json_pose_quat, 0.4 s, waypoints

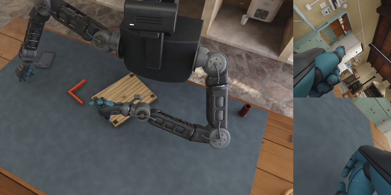R 92 -814 39, -23 -14 -96, 84 -53 -12, 4, tips 18 33 107, 18 61 108, 6 44 74, -10 40 66. L 278 -221 348, -47 -88 9, -88 47 -8, 0, tips 55 -100 78, 22 -33 64, 5 -30 62, -11 -29 61. Base. Camera 739 145 1172, -52 -15 -84, -27 96 0
{"right": {"position": [0.092, -0.814, 0.039], "rotation": [0.005, 0.863, 0.487, -0.134], "gripper": 0.004, "thumb": [0.018, 0.033, 0.107], "index": [0.018, 0.061, 0.108], "middle": [0.006, 0.044, 0.074], "ring": [-0.010, 0.040, 0.066]}, "left": {"position": [0.278, -0.221, 0.348], "rotation": [0.618, 0.322, -0.593, 0.402], "gripper": 0.000, "thumb": [0.055, -0.100, 0.078], "index": [0.022, -0.033, 0.064], "middle": [0.005, -0.030, 0.062], "ring": [-0.011, -0.029, 0.061]}, "base": [0.000, 0.000, 0.000]}

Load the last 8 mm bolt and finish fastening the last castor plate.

{"right": {"position": [0.069, -0.809, 0.029], "rotation": [0.006, 0.704, 0.683, -0.193]}, "left": {"position": [0.278, -0.221, 0.349], "rotation": [0.617, 0.323, -0.595, 0.401], "index": [0.022, -0.035, 0.062], "middle": [0.006, -0.035, 0.058], "ring": [-0.011, -0.031, 0.058]}}
